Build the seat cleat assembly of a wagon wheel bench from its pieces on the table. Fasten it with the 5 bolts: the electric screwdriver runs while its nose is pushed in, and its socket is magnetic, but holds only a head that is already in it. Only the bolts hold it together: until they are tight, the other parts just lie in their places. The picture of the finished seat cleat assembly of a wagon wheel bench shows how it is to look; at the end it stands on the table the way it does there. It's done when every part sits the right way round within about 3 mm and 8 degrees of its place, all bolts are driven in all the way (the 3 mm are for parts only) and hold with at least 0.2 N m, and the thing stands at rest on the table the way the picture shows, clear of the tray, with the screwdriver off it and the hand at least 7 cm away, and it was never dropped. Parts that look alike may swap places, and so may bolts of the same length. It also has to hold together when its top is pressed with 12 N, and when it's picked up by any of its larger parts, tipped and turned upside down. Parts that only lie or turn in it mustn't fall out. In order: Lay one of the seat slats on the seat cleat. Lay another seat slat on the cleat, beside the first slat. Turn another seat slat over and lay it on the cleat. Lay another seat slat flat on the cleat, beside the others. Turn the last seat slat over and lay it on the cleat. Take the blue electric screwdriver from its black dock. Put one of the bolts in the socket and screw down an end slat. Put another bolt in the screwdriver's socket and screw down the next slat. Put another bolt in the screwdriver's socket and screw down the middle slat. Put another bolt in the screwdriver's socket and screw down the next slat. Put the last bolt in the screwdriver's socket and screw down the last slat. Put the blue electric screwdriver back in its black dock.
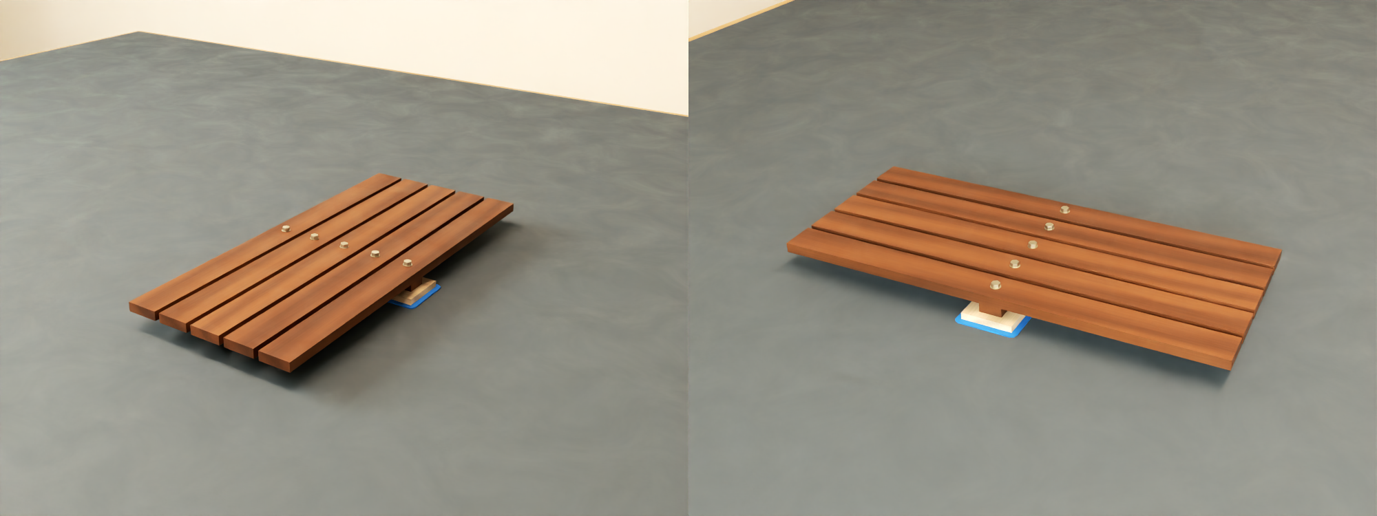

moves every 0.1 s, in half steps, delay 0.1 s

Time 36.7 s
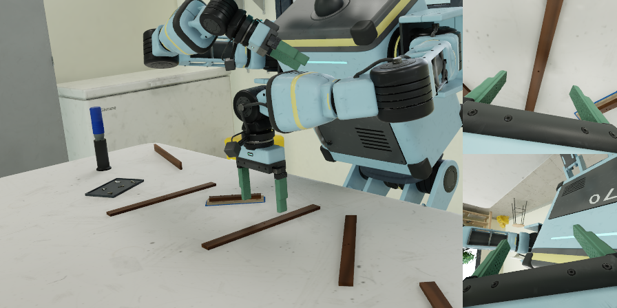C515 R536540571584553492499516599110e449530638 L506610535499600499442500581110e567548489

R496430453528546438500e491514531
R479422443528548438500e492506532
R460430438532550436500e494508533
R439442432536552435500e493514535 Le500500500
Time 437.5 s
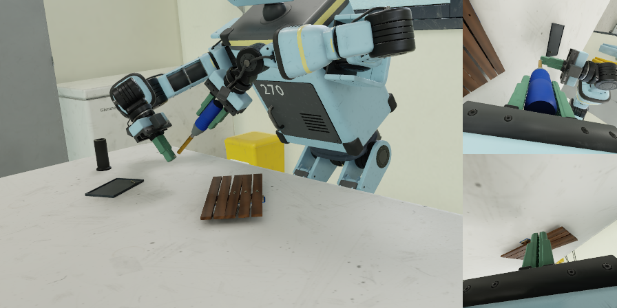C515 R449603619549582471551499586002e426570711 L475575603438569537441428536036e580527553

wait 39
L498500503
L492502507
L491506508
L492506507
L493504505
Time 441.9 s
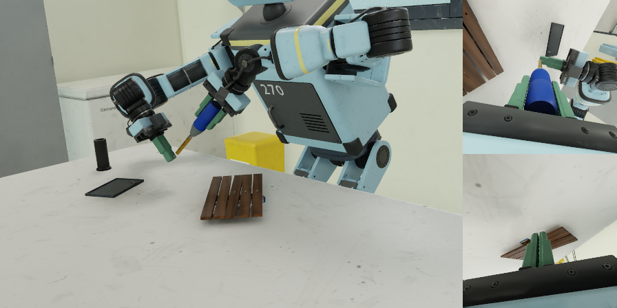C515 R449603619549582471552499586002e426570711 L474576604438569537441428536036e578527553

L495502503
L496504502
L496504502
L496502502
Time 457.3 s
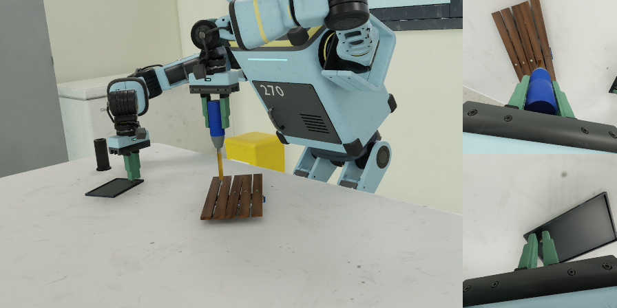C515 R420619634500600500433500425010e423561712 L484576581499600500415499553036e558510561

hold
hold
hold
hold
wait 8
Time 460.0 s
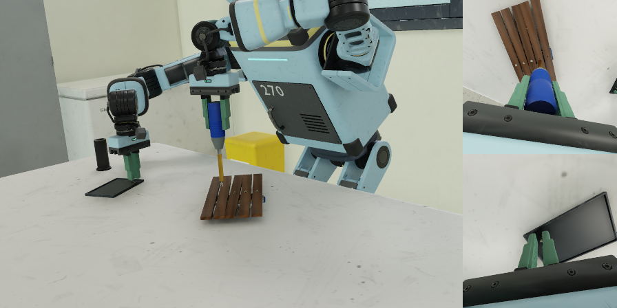C515 R420619634500600500433500425010e423561712 L484577580499600500415499553036e558511561

L500510500
L500508500
L500506500
L500506500
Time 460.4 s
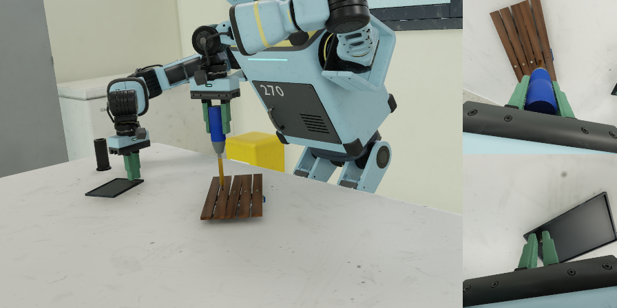C515 R420619634500600500433500425010e423561712 L484579580499600500415499553036e558512561

L502506501
L500504503
L499502502
L500502500
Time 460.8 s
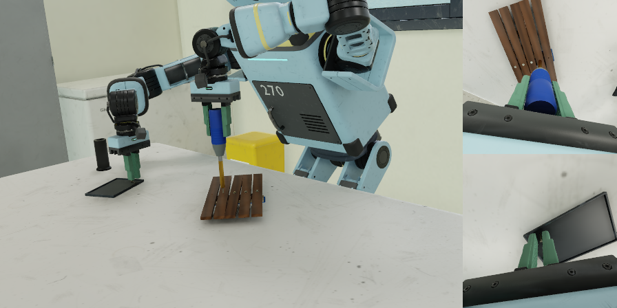C515 R420619634500600500433500425010e423561712 L484581580499600500415499553036e558512560

L500502500
L503502500
L501504498
L501506498
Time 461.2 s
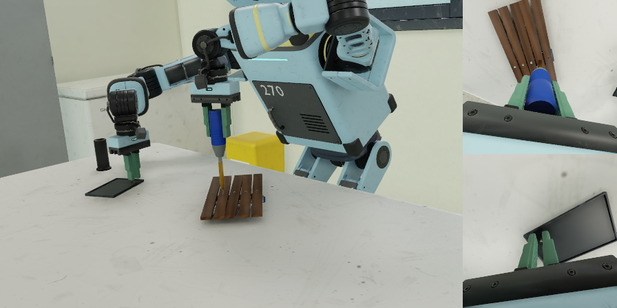C515 R420619634500600499433500425010e423561712 L484581580499600499415499553036e558513560

L500498500500500500500
hold
hold
hold
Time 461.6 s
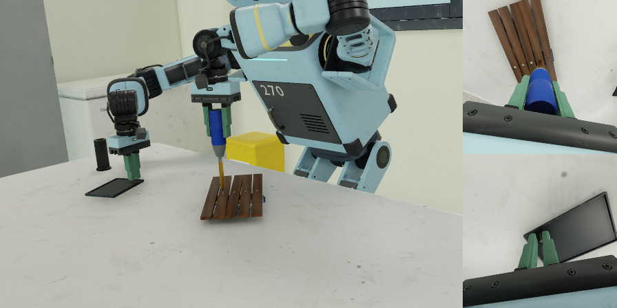C515 R420619634500600500433500425010e423561712 L484581580499600500415499553036e558513560

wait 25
L500496500
L500494500
hold
hold
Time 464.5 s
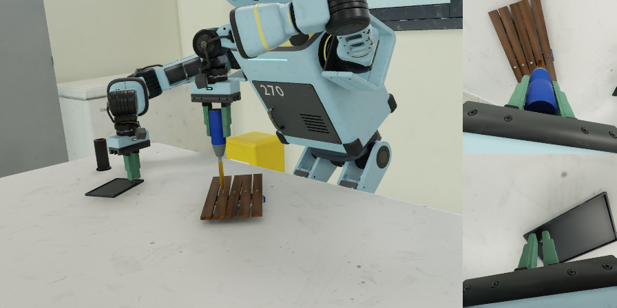C515 R420619634500600500433500425010e423561712 L484581580499600500415499553036e558513560

L500502500
L500504500
L502504501
L502504501
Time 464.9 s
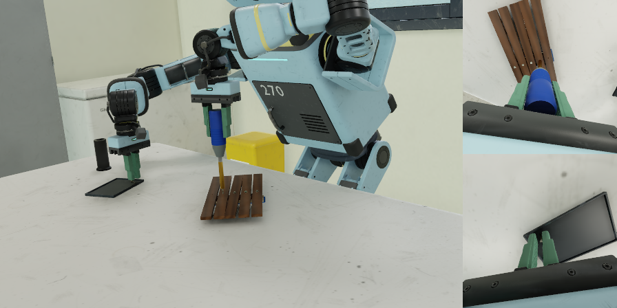C515 R420619634500600500433500425010e423561712 L484581580499600500415499553036e558513560

L502506501
L500498500
hold
hold
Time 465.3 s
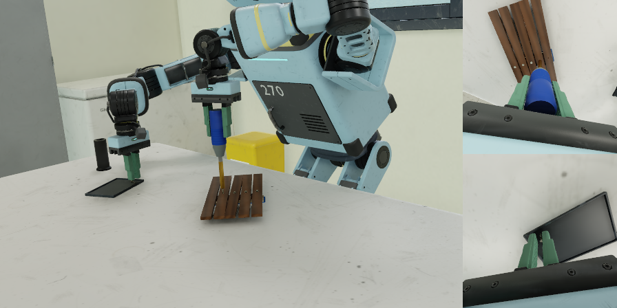C515 R420619634500600500433500425010e423561712 L484581580499600499415499553036e558513560

hold
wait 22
L500496500
L500494500
hold
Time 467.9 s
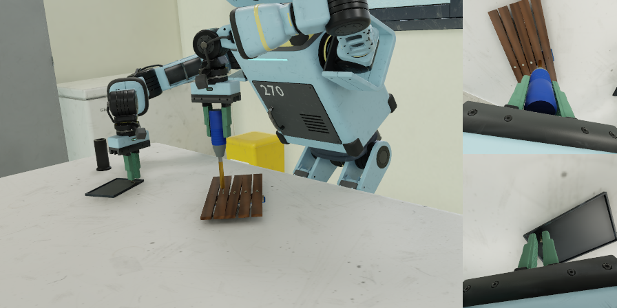C515 R420619634500600500433500425010e423561712 L484581580499600500415499553036e558513560

L501496498
L501500498
L500502500
L500504500
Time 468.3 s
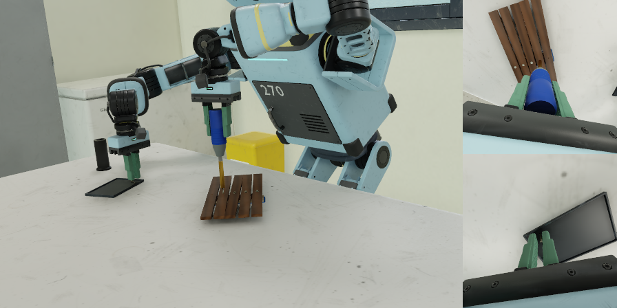C515 R420619634500600500433500425010e423561712 L484581580499600500415499553036e558513560

L500504500
L500504500
L500506500
L500498500
hold
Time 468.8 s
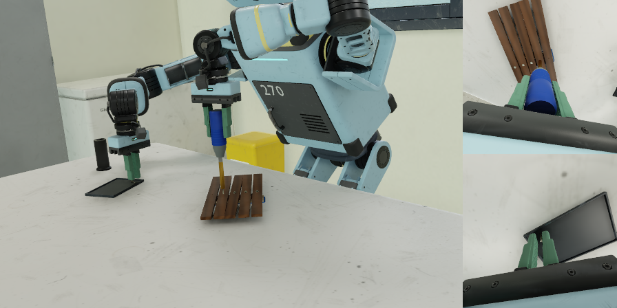C515 R420619634500600499433500425010e423561712 L484581580499600500415499553036e558513560

hold
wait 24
L500500500
L500502500
L499504502
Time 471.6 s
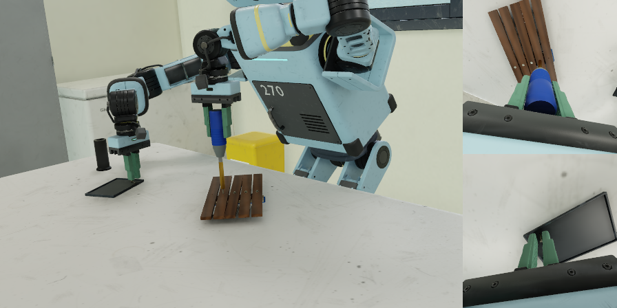C515 R420619634500600500433500425010e423561712 L484581580499600500415499553036e558513560

L499504502
L500502500
L500502500
L500504500
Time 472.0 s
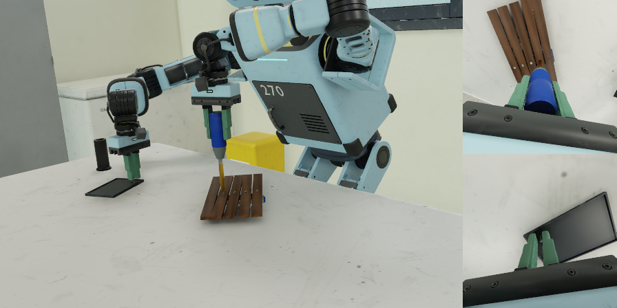C515 R420619634500600500433500425010e423561712 L484582580499600500415499553036e558514560

L500504500
L500504500
L500504500
L500498500
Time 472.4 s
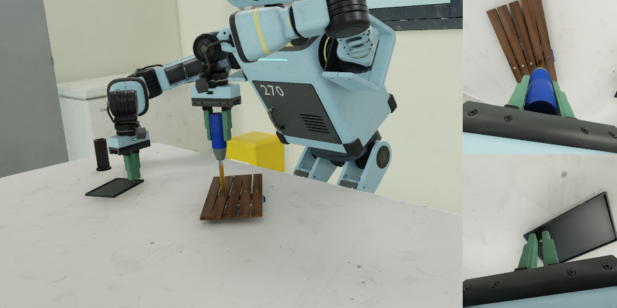C515 R420619634500600500433500425010e423561712 L484583580499600500415499553036e558514560

hold
hold
hold
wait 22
L498502499
